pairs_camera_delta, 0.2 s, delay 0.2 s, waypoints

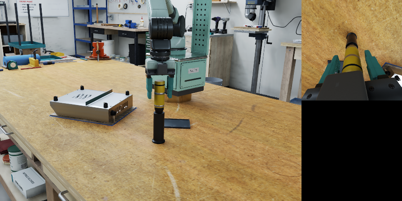R 31 -21 1038, -1 96 29, -99 4 -16, 60. Camera 1217, 1 -96 -29

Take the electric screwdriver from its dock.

position x=+0 y=+6 z=+2 rotation rx=-0.5 ry=+0.1 rz=+0.1
